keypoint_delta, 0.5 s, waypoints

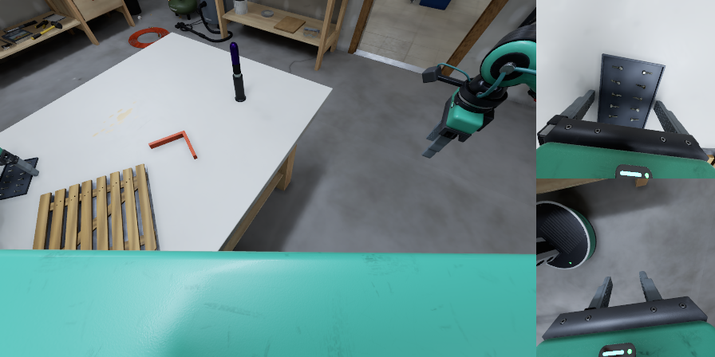R 395 392 336, 1 100 0, 51 0 86, 50. L -827 581 361, 0 100 0, 96 0 28, 110. Base. Camera 594, 0 85 52, 100 0 0

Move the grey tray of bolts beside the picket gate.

R501500500 L500500500478499492523499509
